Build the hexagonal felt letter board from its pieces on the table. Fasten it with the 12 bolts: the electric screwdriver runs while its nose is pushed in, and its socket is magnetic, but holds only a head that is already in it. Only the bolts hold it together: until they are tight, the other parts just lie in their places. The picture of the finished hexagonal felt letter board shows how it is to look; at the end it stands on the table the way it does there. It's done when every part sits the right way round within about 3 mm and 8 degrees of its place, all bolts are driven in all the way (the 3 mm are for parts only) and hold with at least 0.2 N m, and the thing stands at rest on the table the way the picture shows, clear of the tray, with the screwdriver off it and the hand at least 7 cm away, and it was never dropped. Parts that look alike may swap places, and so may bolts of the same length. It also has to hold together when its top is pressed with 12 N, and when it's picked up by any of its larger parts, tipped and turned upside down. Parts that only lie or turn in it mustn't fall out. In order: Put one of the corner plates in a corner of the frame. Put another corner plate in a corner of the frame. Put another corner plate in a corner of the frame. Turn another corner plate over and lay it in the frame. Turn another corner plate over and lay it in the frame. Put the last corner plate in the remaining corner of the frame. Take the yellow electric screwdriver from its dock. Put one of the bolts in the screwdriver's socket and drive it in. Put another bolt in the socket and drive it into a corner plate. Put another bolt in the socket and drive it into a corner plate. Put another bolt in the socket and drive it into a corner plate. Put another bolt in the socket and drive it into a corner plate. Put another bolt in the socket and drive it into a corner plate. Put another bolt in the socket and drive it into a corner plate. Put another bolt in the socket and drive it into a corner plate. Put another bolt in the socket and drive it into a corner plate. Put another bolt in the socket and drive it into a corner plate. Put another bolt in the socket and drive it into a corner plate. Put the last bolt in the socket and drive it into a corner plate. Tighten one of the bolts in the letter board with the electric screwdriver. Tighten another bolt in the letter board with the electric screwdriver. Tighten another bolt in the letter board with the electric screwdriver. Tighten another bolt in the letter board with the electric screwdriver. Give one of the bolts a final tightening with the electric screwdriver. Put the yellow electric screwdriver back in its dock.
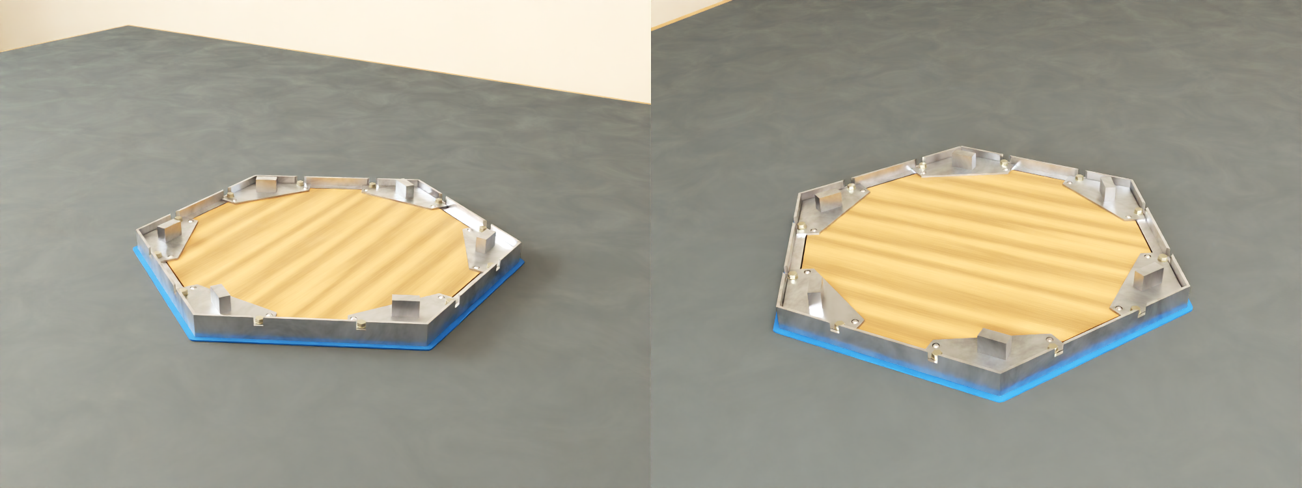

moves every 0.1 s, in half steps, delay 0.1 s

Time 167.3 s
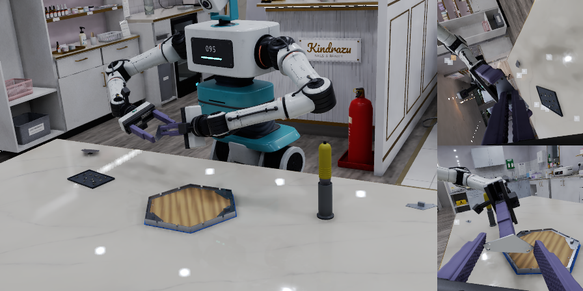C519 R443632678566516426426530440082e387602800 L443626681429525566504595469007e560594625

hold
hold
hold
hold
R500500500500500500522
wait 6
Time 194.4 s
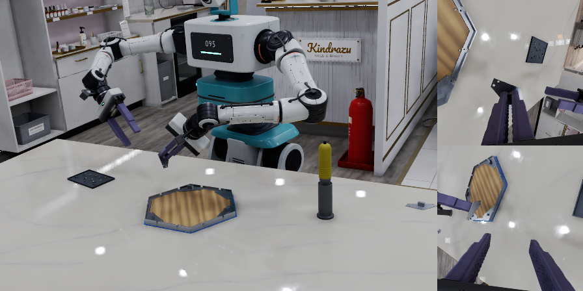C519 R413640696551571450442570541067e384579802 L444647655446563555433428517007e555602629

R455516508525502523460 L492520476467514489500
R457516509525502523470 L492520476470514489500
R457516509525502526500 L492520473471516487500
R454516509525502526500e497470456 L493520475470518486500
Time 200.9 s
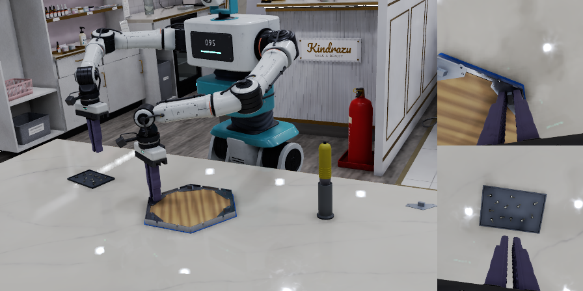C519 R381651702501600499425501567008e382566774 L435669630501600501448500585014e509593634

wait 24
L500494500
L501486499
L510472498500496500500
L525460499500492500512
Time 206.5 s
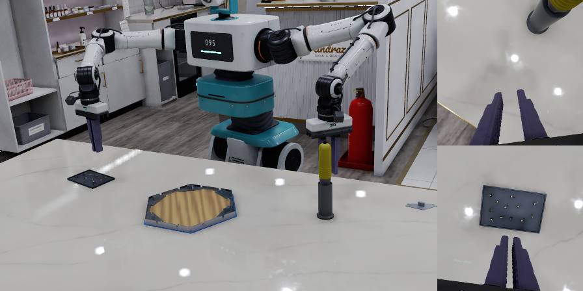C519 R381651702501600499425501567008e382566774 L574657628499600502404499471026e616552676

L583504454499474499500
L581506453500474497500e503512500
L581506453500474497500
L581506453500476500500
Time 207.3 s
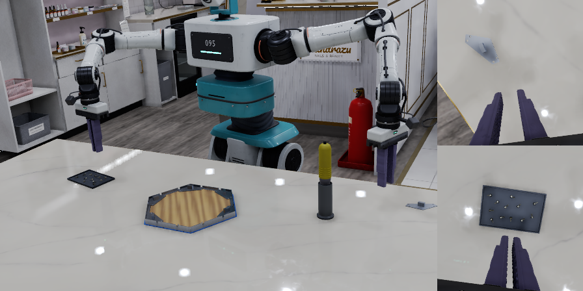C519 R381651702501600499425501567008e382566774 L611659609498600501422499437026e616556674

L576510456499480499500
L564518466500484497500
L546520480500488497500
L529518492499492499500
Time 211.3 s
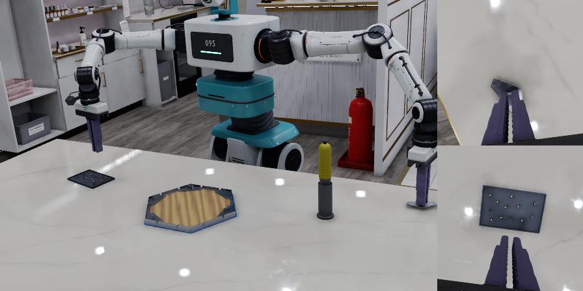C519 R381651702501600499425501567008e382566774 L631669600498600501436500423007e612565662

L463446520500498500500
L436460534
L417476540500498500500
L408488541501496501500
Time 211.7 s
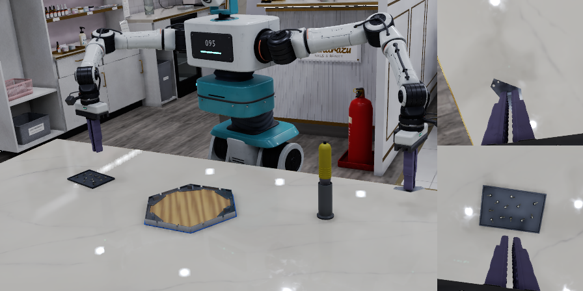C519 R381651702501600499425501567008e382566774 L621659605499600500436499423007e615558670

L410494539e504482520
L414494541501498501500
L415494542501496501500
L414496543
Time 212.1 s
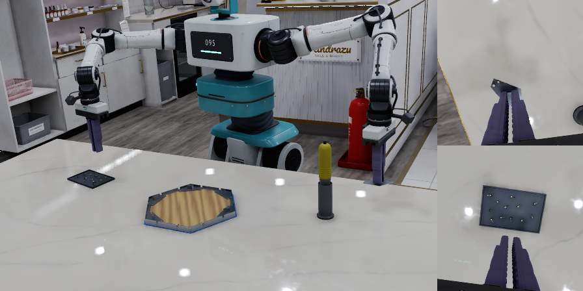C519 R381651702501600499425501567008e382566774 L602657615499600500438500421007e616553675

L414496543501496501500
L411496543e499496499
L411496543501498501500
L411498541501496501500
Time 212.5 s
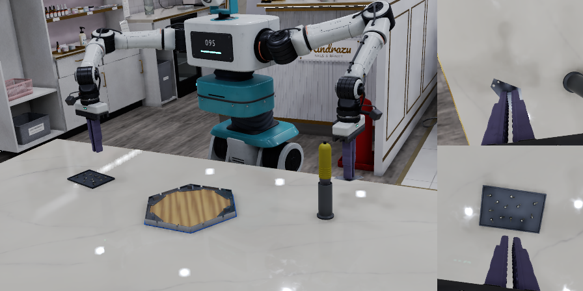C519 R381651702501600499425501567008e382566774 L582656624499600500440500420007e615550675

L411498538
L411498535501496501500
L412498519
L409500498500496500500e479546434
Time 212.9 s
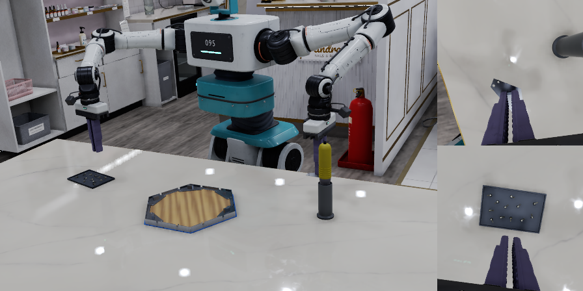C519 R381651702501600499425501567008e382566774 L563656632499600501443500418007e613552669

L407502477
L408504462499498501500
L409504457499496501500
L410502459499496501500
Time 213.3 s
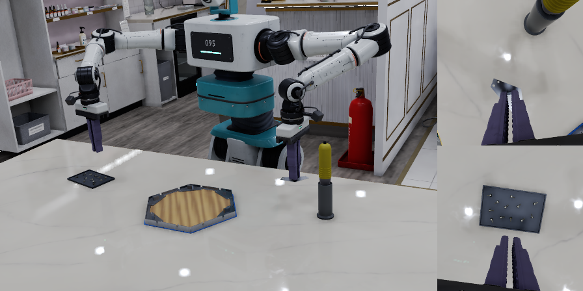C519 R381651702501600499425501567008e382566774 L543656627499600500444500417007e606563653

L413500458500496500500
L415500457
L415502457499498501500
L413502456499496501500e424536452
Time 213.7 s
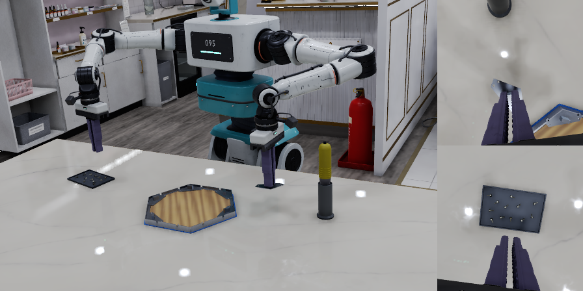C519 R381651702501600499425501567008e382566774 L523657618499600501446500416007e592575638

L412502454
L412504454499498501500
L415504454497498500500
L416502453497496500500
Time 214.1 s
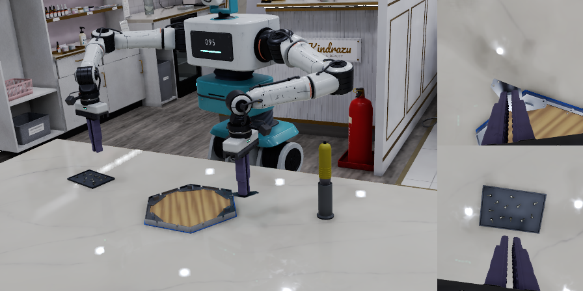C519 R381651702501600499425501567008e382566774 L504657608499600501448500414007e574583629

L416502455
L415504457499498501500
L413506456499498501500e405506489
L413508456497496500500
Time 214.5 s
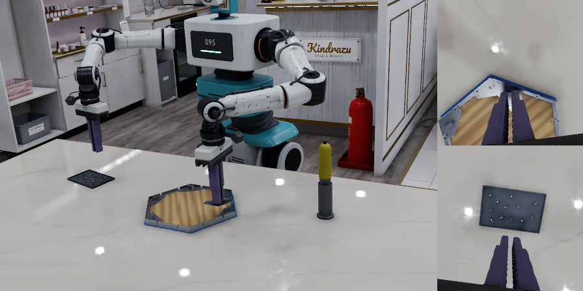C519 R381651702501600499425501567008e382566774 L485658599499600501450501413007e554588624

L419514461
L432526470
L455530481
L478528491
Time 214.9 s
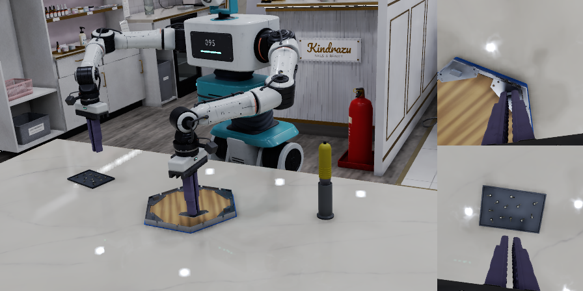C519 R381651702501600499425501567008e382566774 L469662592499600501452501412007e532590625

L493518496
hold
hold
hold
hold
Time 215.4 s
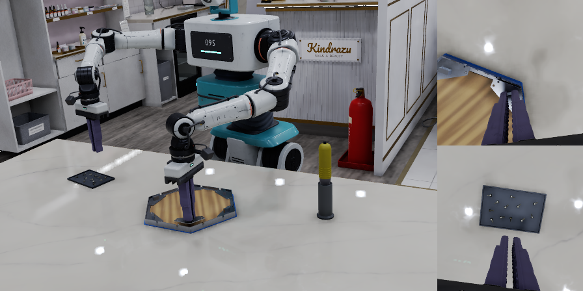C519 R381651702501600499425501567008e382566774 L467665591499600500452499412007e529591626

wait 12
L500502500
L500508503500498500500
L502514504
L500514503
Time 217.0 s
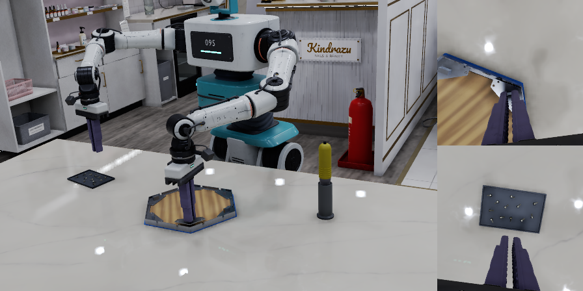C519 R381651702501600499425501567008e382566774 L467666591499600500452499412007e529591626

L500512500501500501500
L500508497
L500504497
L500504500
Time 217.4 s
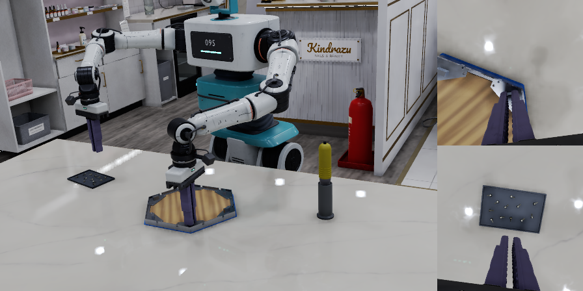C519 R381651702501600499425501567008e382566774 L467669591498600501452500412007e529593626

hold
L499504501
L500506500
L501506501
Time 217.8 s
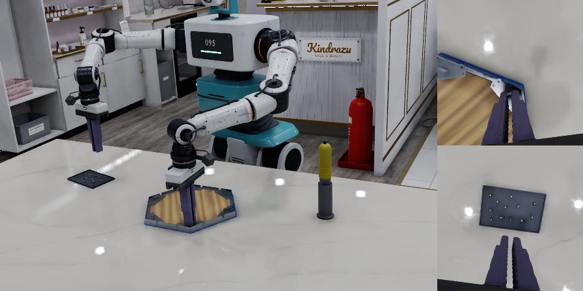C519 R381651702501600499425501567008e382566774 L467669591498600500452500412007e528593627

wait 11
L501504501
hold
hold
L501504501500500500514
L501504501500500500507
hold
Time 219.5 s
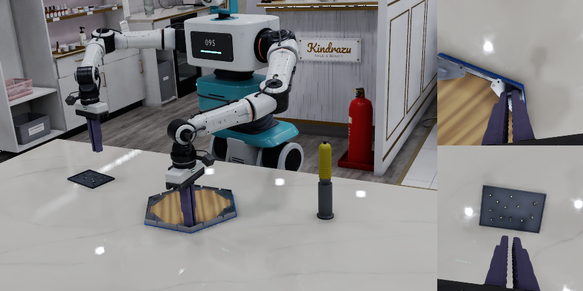C519 R381651702501600499425501567008e382566774 L467669591498600500452499412007e528593627

hold
hold
hold
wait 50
L500496500
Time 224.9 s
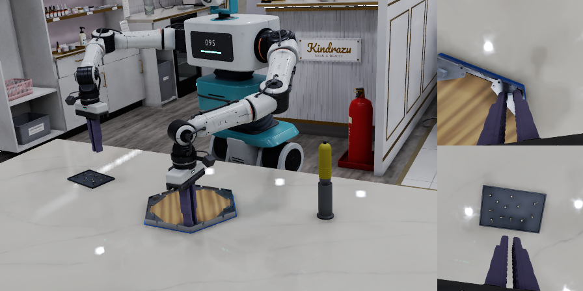C519 R381651702501600499425501567008e382566774 L467670591498600500452499412014e528593627

L500486500
L504472501500498500500
L514454502500494500500
L530438500500490500540
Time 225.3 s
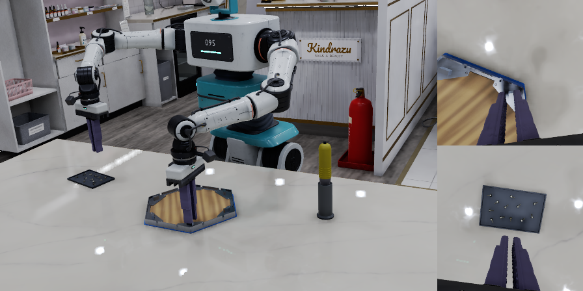C519 R381651702501600499425501567008e382566774 L468666592498600500453499412014e529592626

L552432502500484500540e560468485
L567432504501480499540
L575432507501478499540
L575434507503476500540
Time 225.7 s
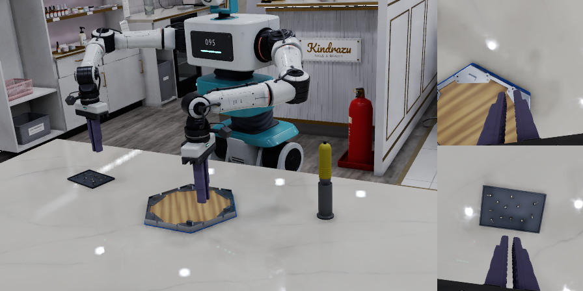C519 R381651702501600499425501567008e382566774 L479651593498600499465499406022e542586623

L575436504503476500537
L575436504501476499500
L575434504501474499500
L577434505501472499500
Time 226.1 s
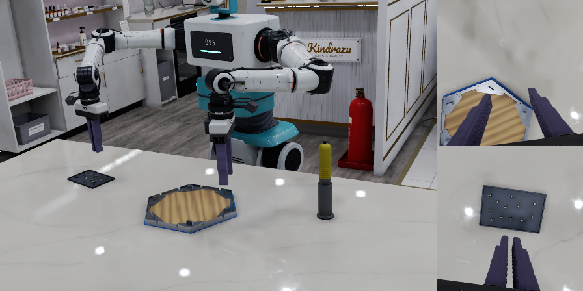C519 R381651702501600499425501567008e382566774 L496636594498600499483499402070e558581624

L577434505503474500500
L578436504503474500500
L578438504501474499500
L579442505501474499500
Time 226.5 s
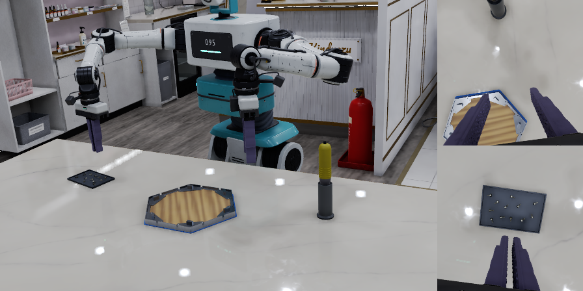C519 R381651702501600499425501567008e382566774 L512622595498600499503499400070e572575627

L587450506501474499500
L592462506500474500500
L597480507500474500500
L601494506501476499500
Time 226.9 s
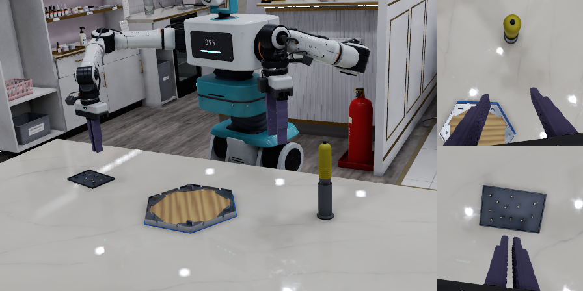C519 R381651702501600499425501567008e382566774 L531612597498600498523499403070e585571633

L599500504501478499500
L595502503501480499500
L584502503501482499500e542494544
L565500503500486500500
